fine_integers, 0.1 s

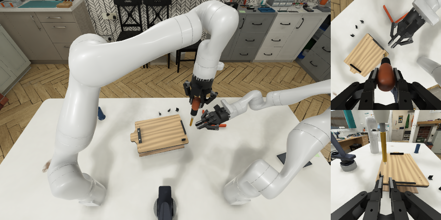R 355 -190 921, -29 91 -29, 96 29 -3, 13. L 335 -135 1124, 1 0 -100, -55 -84 -1, 34. Camera -84 -1 1581, 63 -1 -77, -1 -100 0
35521,-19038,92077,-11854,-15566,-8378,1300,33467,-13470,112403,-30054,8931,-155,3379

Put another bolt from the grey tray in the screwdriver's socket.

39506,-17936,91294,-14399,-16022,-7473,1300,35603,-8717,112503,-30097,8912,-135,29
